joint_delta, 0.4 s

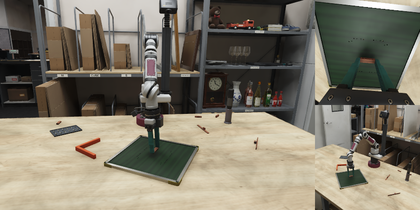R joints 5 44 98 -3 42 -81, 433 -21 802, 4 8 -100, -85 52 1, 45. Camera 1264 -126 1212, -96 13 -25, 13 99 2

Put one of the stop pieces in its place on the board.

R496502503496489509494
